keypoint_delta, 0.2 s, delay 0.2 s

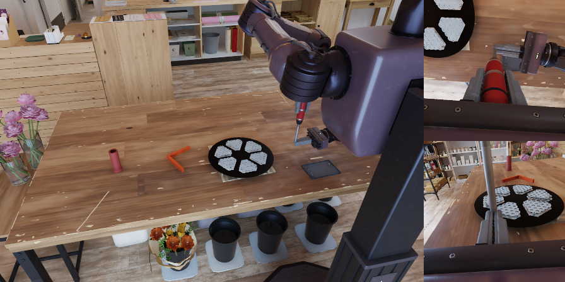R 376 764 1068, -97 13 -19, -19 0 98, 1. L 367 592 1065, 0 100 1, 98 0 20, 29. Base. Camera 1644, -1 58 82, 100 1 0

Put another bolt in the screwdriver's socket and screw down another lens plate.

R501500500501500493498500508 L500500500472500493529500505
